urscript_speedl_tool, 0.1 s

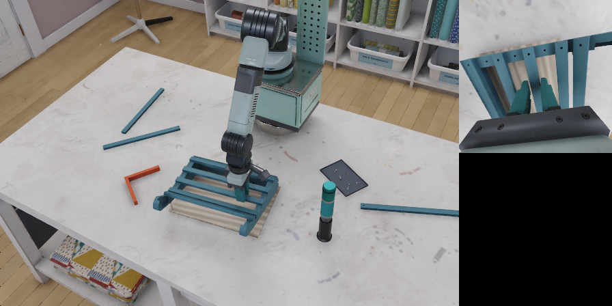R -44 1171 1022, 2 100 -1, -39 0 -92, 23. Camera 1272, -5 69 72, 100 7 0

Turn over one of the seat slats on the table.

speedl(in_tool([-0.002, 0.001, -0.055, 0.00, 0.00, 0.00]), a=5)
rq_move(192)
